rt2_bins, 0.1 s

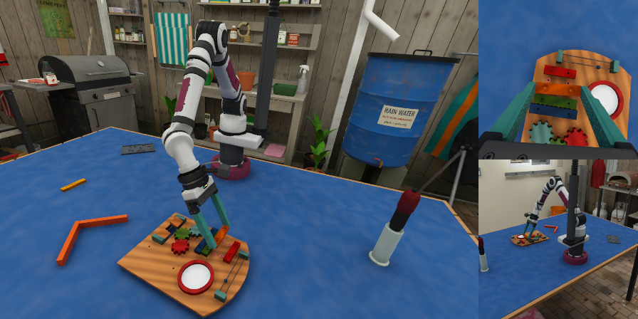R 412 132 70, 5 46 -88, 100 -3 4, 69. Camera 786 292 485, -85 -28 -46, -34 94 7

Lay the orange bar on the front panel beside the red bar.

0 128 131 123 130 130 124 75
